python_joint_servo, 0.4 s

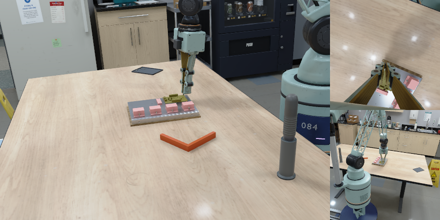R joints 74 26 139 6 11 -40, 176 -501 60, 4 -8 -100, 64 77 -4, 5. Torso joints 5. Base. Camera 1488 57 550, -83 -42 -38, -43 90 -6
arm.servo_j([1.295, 0.451, 2.417, 0.100, 0.194, -0.703])
arm.gripper.move(0.005)
torso.move(0.005)
base.move(0.000, 0.000, 0.000)

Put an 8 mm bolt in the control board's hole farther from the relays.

arm.servo_j([1.294, 0.449, 2.417, 0.101, 0.197, -0.703])
arm.gripper.move(0.000)
